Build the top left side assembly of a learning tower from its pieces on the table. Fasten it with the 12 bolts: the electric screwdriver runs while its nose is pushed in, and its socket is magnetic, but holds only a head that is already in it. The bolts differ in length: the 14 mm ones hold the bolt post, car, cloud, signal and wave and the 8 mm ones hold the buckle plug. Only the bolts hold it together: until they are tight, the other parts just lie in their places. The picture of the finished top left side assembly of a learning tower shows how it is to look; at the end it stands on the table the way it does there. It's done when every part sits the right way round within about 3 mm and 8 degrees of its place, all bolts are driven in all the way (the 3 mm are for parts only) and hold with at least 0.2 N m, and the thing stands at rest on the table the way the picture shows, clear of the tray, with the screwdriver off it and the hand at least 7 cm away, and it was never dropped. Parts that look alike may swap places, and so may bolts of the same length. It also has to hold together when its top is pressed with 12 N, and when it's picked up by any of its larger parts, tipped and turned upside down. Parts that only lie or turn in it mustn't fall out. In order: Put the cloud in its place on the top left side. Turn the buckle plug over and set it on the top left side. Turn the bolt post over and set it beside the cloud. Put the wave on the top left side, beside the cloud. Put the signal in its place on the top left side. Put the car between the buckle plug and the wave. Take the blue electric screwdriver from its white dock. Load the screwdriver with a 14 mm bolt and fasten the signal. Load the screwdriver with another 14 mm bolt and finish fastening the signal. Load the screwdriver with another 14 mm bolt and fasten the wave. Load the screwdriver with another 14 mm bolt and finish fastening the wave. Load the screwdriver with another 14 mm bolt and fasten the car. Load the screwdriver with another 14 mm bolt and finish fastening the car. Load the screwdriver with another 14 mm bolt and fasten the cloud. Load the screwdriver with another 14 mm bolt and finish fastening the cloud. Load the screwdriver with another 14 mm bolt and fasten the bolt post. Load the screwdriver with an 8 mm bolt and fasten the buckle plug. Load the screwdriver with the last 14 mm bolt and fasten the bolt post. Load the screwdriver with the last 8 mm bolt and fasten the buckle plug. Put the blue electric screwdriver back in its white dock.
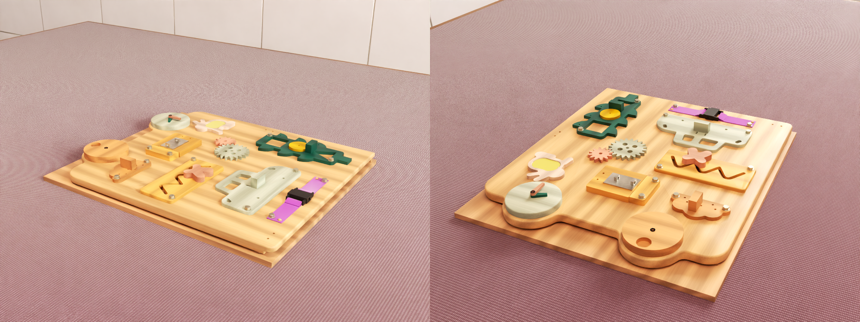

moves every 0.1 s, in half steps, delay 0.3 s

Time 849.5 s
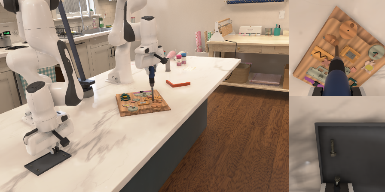C520 R401636482504600505438507422007e388486527 L505589595501600499432500426034e479480695

L499508501500500500500
hold
hold
hold
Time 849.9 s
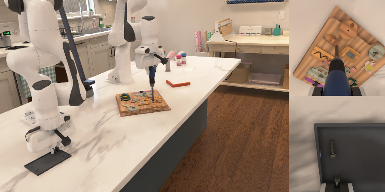C520 R401636482500600500438500421007e392487529 L505590595501600499432500426034e479480695

hold
hold
L499508501
hold
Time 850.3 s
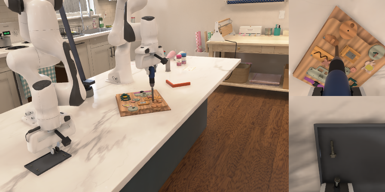C520 R401636482500600500438500421007e392487529 L505590595501600499432500426034e479480695

hold
hold
hold
L501508501
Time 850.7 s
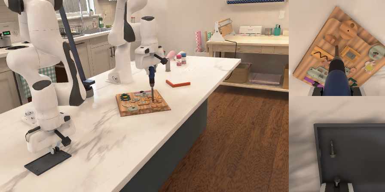C520 R401636482500600500438500421007e392487529 L505590595501600499432500426034e479480695

hold
hold
L499508501
hold
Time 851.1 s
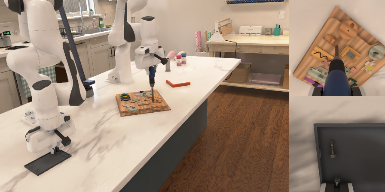C520 R401636482500600500438500421007e392487529 L505590595501600499432500426034e479480695

hold
hold
hold
hold
